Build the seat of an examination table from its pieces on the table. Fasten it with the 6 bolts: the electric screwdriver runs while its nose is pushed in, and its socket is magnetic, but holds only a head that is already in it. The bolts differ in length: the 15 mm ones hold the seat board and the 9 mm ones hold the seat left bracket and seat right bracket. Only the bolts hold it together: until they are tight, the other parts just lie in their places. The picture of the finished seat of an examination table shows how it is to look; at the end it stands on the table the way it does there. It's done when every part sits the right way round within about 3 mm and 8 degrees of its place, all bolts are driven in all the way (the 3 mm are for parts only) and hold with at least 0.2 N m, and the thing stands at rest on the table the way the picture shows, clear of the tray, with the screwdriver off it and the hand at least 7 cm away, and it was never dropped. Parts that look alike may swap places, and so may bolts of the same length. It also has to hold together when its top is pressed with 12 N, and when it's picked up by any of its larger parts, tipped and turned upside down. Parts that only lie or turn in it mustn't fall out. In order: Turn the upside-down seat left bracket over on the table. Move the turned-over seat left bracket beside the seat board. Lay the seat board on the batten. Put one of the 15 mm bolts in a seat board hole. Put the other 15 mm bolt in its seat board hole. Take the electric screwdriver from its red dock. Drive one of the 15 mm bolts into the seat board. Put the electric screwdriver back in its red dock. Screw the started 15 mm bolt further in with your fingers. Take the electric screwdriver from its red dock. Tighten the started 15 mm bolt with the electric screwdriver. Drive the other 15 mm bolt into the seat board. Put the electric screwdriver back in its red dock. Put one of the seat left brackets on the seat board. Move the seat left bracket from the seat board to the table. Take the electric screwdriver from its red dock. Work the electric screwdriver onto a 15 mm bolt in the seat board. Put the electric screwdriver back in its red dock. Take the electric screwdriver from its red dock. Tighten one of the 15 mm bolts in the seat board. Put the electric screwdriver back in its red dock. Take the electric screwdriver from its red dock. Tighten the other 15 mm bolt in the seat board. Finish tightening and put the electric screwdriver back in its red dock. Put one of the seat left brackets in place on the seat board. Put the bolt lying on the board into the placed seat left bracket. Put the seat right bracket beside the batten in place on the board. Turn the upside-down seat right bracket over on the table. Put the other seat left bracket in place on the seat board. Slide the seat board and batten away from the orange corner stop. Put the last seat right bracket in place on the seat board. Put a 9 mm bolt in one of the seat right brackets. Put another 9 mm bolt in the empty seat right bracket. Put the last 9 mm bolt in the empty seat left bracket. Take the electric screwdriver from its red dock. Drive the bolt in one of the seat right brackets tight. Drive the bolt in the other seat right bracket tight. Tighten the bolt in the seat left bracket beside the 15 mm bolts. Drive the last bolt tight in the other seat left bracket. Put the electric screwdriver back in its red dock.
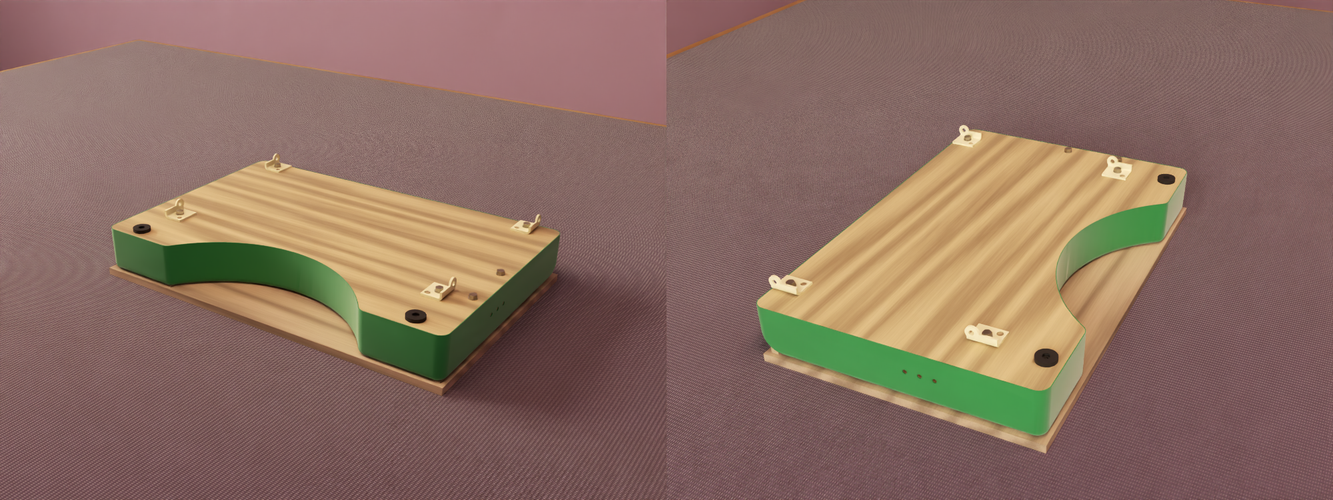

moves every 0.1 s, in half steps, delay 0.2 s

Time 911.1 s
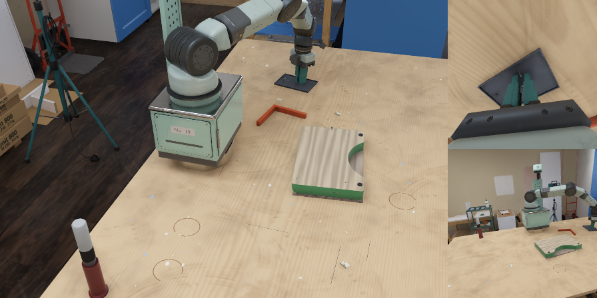C536 R563747700497600498559500419011e536642640

R499502498
hold
hold
hold
hold
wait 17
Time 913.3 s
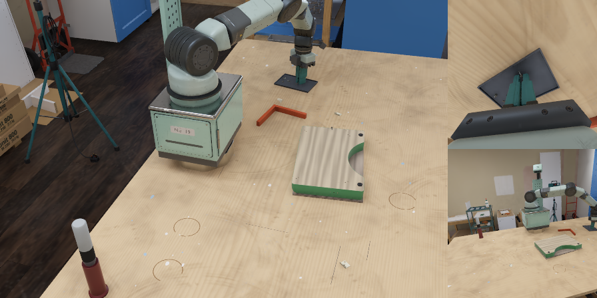C536 R563747700497600498559500419006e536642640

hold
hold
hold
hold
hold
R500502500
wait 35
R500500500
R501486496498502501500
R505466490497506499500
R515456463490520489500
R526458429480538479500
R534468410475550471500
R541476399474556467500
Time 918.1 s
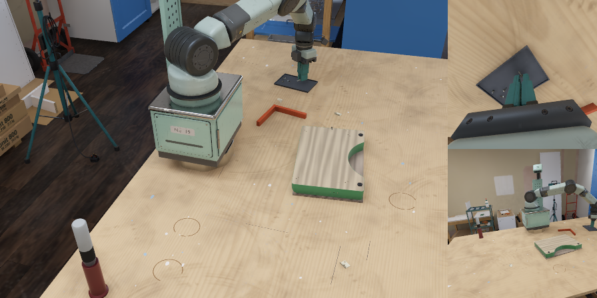C536 R565739692503600491547490412006e535632639

R540480397472558463500
R541480394474558462500
R539480395475556460500e464482525
R541480392477554457500
R537480396476550455500
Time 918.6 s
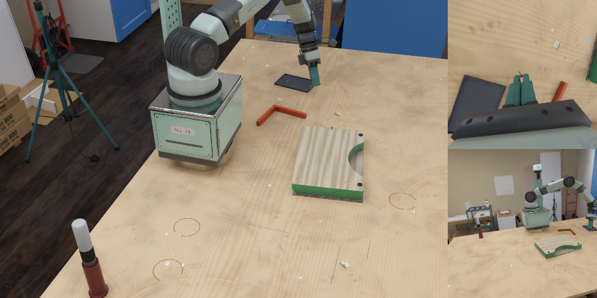C536 R576734665522590463491464407006e528623642

R539476393475550454500
R537476394477550453500
R539476393476548451500
R538476391476544449500
R538476391476542445500
